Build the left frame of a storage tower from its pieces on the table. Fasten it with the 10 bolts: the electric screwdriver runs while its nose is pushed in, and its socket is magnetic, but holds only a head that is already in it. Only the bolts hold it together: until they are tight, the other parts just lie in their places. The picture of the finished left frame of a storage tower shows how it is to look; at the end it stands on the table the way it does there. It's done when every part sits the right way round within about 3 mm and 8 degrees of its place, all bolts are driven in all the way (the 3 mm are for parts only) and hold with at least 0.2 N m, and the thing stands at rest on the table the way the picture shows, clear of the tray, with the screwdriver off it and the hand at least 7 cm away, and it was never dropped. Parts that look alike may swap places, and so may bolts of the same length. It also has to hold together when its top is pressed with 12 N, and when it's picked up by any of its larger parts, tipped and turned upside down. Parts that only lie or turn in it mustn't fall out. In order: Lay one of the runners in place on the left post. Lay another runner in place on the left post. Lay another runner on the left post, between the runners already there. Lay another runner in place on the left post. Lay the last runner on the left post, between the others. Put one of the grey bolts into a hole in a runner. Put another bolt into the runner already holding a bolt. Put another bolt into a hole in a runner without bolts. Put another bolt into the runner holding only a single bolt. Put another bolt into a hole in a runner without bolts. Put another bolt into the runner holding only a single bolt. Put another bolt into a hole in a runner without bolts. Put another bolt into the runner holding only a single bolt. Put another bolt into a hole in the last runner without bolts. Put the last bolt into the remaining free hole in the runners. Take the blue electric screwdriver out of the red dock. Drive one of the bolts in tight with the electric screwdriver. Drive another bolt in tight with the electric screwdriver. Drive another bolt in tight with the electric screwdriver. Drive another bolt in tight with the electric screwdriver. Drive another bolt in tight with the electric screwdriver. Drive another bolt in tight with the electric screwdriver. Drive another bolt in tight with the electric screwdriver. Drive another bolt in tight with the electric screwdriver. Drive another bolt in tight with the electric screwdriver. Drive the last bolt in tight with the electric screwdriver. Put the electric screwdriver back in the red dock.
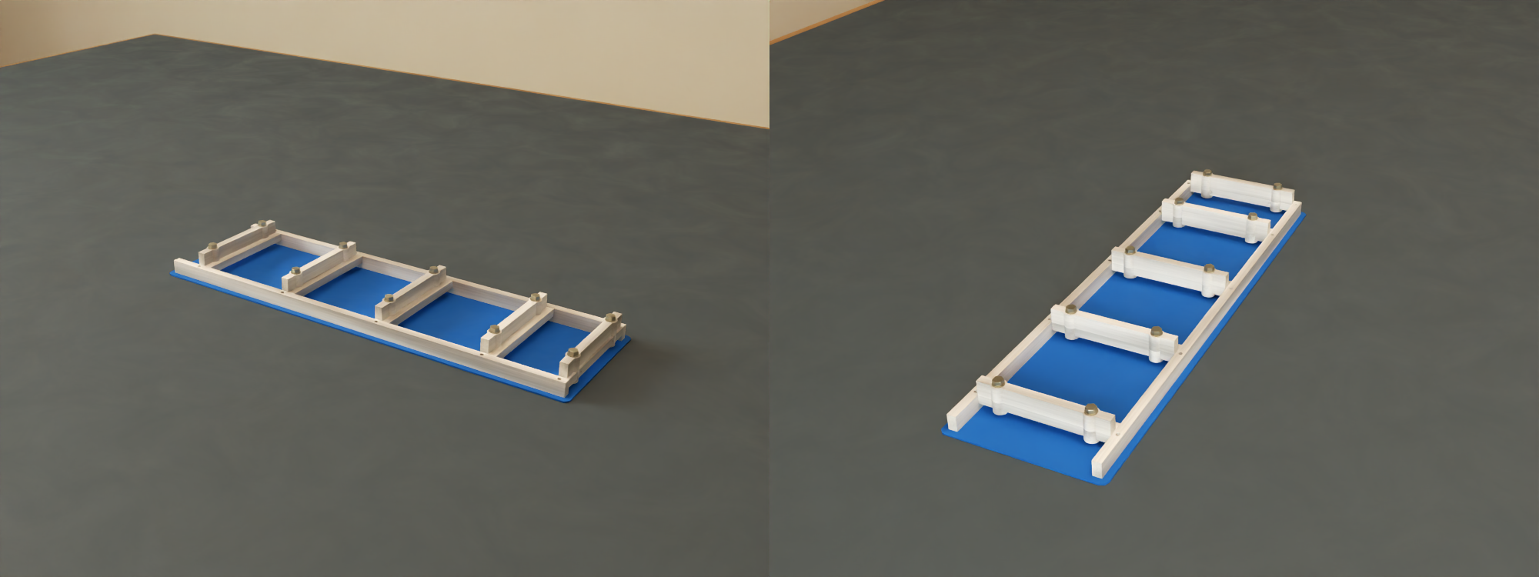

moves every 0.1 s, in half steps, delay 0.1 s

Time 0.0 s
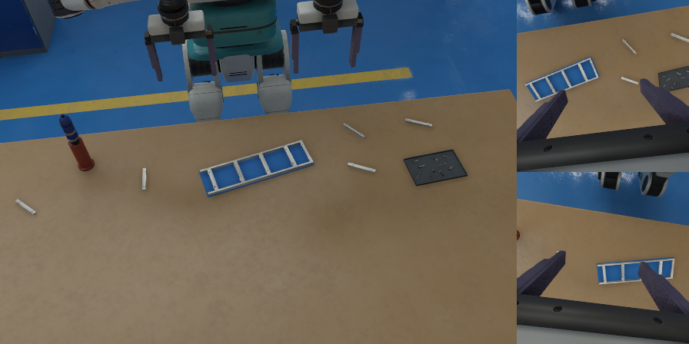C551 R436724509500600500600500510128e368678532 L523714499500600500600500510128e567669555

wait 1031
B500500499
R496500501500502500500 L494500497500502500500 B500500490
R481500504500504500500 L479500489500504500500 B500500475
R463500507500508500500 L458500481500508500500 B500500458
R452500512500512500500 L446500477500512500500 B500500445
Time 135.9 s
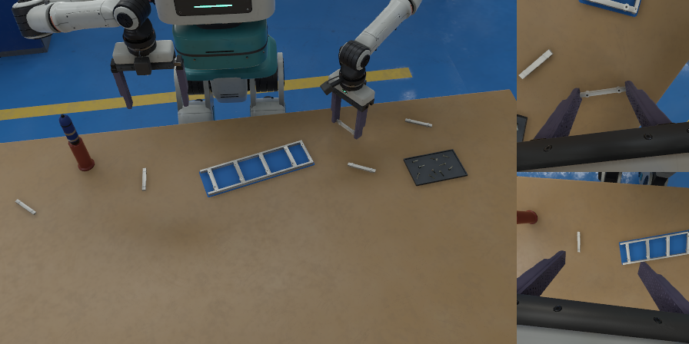C551 R420724484500600501600500501128e354677512 L539782510501600501439500579077e590697561

L415494451500530502500e469476393
L415492451500530500500
L421490454500530500500
L434498465500524502500e460488431
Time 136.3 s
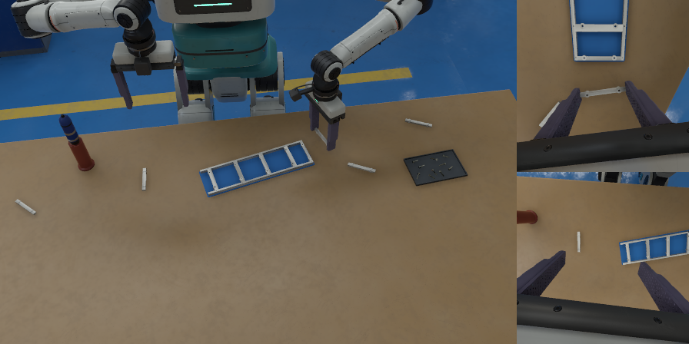C551 R420725484500600501600500501128e354677512 L523781501502600502456499590077e583693543

L451508476498518502500
L472514484498510502500
L487520494500504502500
L496522500
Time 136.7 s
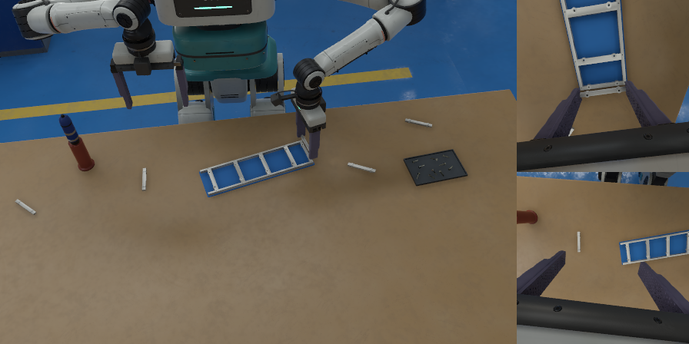C551 R420724484500600501600500501128e354678512 L514783496501600501467499594077e576692531

L498518500
L500512500
L500508500
L500506500
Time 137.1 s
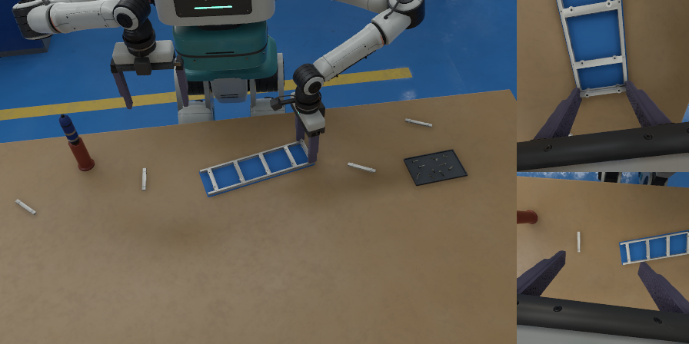C551 R420724484500600501600500501128e354678512 L513787496501600501467499594077e575694529

hold
L500502500
hold
L500502500
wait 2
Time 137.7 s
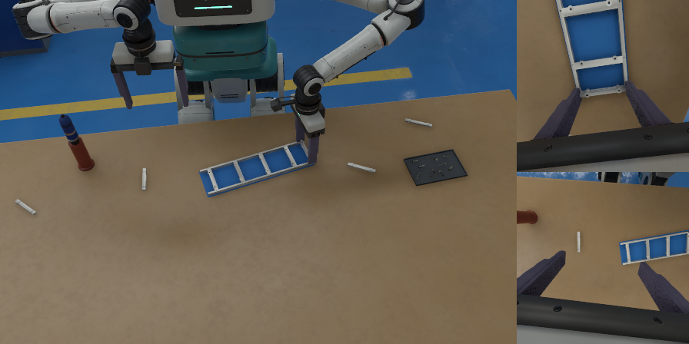C551 R420724484500600501600500501128e354678512 L513788496500600501467499594077e575694529

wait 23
L500500500500500500514
L500500500500500500513
hold
hold
hold
hold
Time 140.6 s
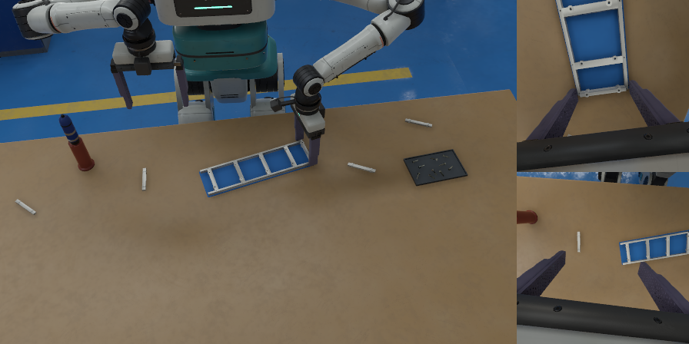C551 R420724484500600501600500501128e354678512 L513788496500600501467499594090e575694529

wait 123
R504502500500502498500e500494502 L500494500
R508502499500506498497 L500486500
R521506497503518492500 L500474500
R537512493506530487492e507502495 L502466498500502500488
R553518493508542483500 L517472490500510500500
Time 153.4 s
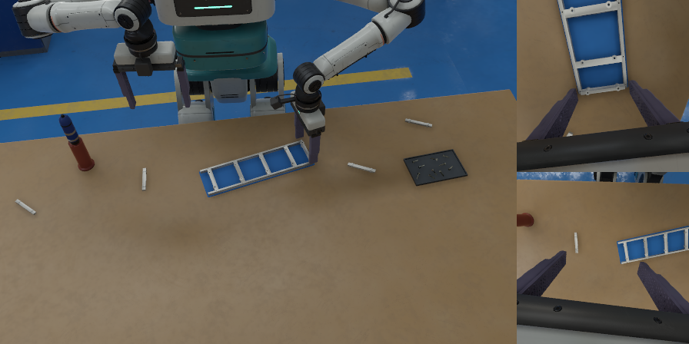C551 R423725484503600502600497494125e354678512 L513784496500600501467499594090e576693530

R567522494511552479495 L536488484500520500471
R571526493515556476500 L562500475500532500500
R569526493519556476494 L581504468500544500484
R569524493523556477500 L591506465500550500500
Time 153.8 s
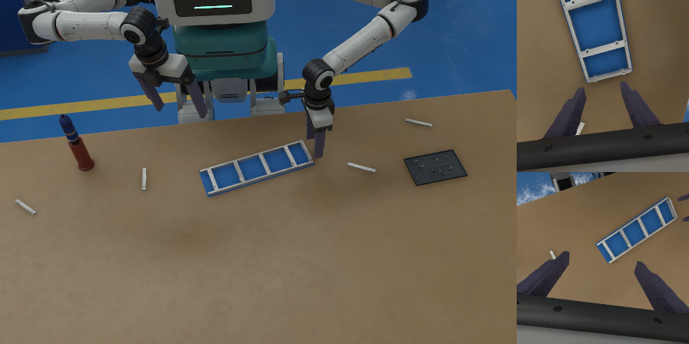C551 R436730482519598506589485457115e357681509 L521781492500600501482500598061e579692535

R573524495525556479495 L597508466500550500483e520502537
R573524497527554479500 L593510465498548500500
R571522497529552479495 L583508466498546500493
R565520496529546481500e513520492 L560512475500536500500
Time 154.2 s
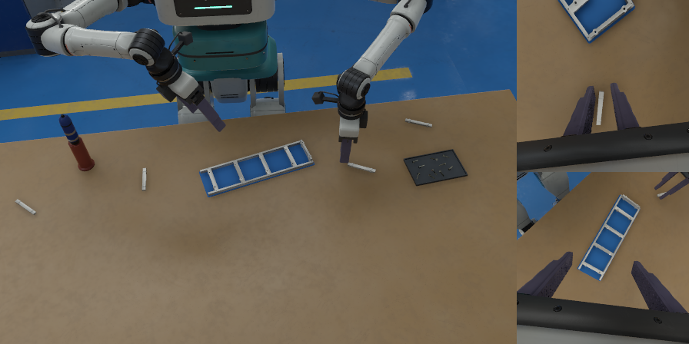C551 R454736480541590512556486418099e361689506 L544783484500600500523500597020e584694544

R557518495526540485497 L538520485498522498500
R543514495522532489500 L519524492498510498500
R531510498517522492500 L506524497
R516506498509512495500 L500520500
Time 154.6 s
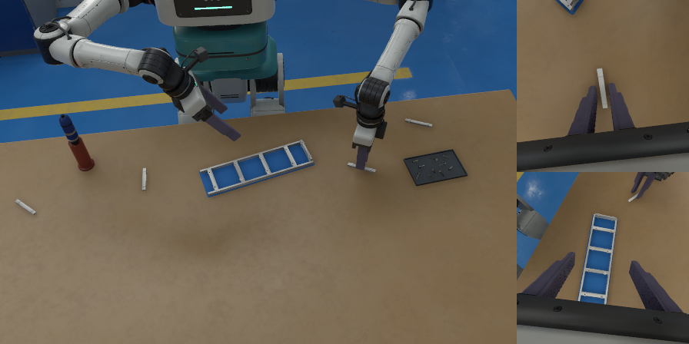C551 R466739479553583515530498405096e364692504 L551787480500600500537500593021e584696543

R508504499 L500516500
L500510500
hold
L500502500
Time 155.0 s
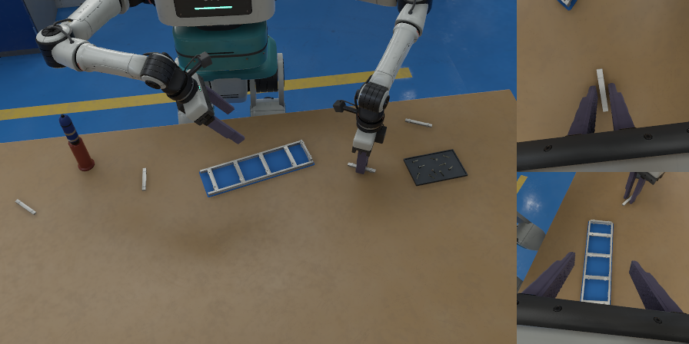C551 R467740479555582515527500404096e364693504 L552790480500600500537500593021e584697543

hold
hold
L498502500
hold
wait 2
